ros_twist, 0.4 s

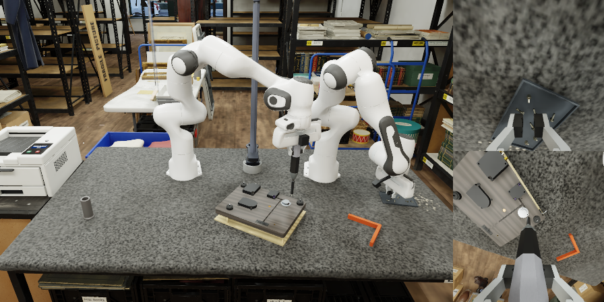R 396 146 305, 1 1 -100, -42 91 0, 32. L 283 615 42, 1 0 -100, -96 -30 0, 13. Camera 1585 -92 879, -90 -3 -44, -3 100 0

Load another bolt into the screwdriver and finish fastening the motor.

right_twist: {linear: {x: 0.002, y: -0.001, z: -0.011}, angular: {x: 0.00, y: 0.00, z: 0.00}}
right_gripper: {position: 0.022}
left_twist: {linear: {x: 0.000, y: 0.001, z: -0.011}, angular: {x: 0.01, y: 0.00, z: 0.01}}
left_gripper: {position: 0.009}
